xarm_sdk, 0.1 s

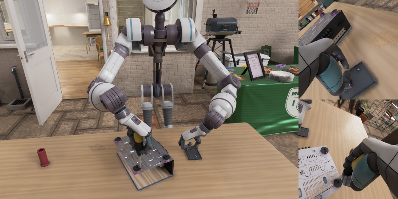R 788 -218 228, -3 -5 -100, 50 86 -6, 24, tips 21 34 153, 35 76 154, 9 80 153. L 594 84 27, 0 0 -100, 14 99 0, 0, tips 24 -44 133, 27 -72 136, 9 -54 93. Base. Camera 1485 -258 782, -90 11 -42, 13 99 -1
right.set_servo_cartesian([788.4, -218.2, 228.5, -176.3, -0.1, 149.8])
right.set_gripper_position(170)
right.move_thumb(20.9, 33.9, 152.5)
right.move_index(34.6, 76.5, 154.1)
right.move_middle(8.9, 79.8, 153.5)
left.set_servo_cartesian([594.3, 84.5, 27.3, 180.0, 0.2, 171.7])
left.set_gripper_position(0)
left.move_thumb(24.0, -44.3, 133.0)
left.move_index(27.1, -72.5, 135.7)
left.move_middle(8.7, -54.5, 92.8)
base.move(0.0, 0.0, 0.0)

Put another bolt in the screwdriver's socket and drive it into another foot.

right.set_servo_cartesian([788.4, -218.3, 225.0, -176.3, -0.3, 149.8])
right.set_gripper_position(66)
right.move_thumb(24.7, 65.0, 141.5)
right.move_index(31.1, 62.5, 149.3)
right.move_middle(8.6, 64.6, 147.3)
left.set_servo_cartesian([594.9, 84.4, 27.6, 180.0, 0.2, 171.7])
left.move_thumb(24.1, -44.8, 133.1)
left.move_index(27.0, -72.6, 135.7)
left.move_middle(8.7, -54.6, 92.8)
base.move(0.0, 0.1, 0.0)
